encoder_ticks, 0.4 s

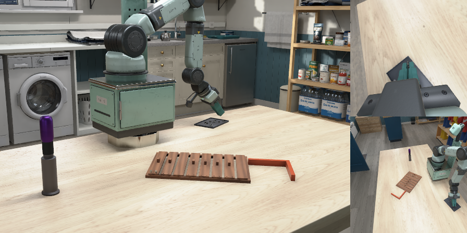R joints -97 57 -2 126 13 -43 5, -6 457 812, 11 64 -76, 98 -19 -2, 6. Camera 1345 -839 1243, -77 59 -24, 61 79 1
946,2697,2025,3482,2198,1559,2109,6

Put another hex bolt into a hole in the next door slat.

1092,2652,2021,3481,2155,1691,2146,0
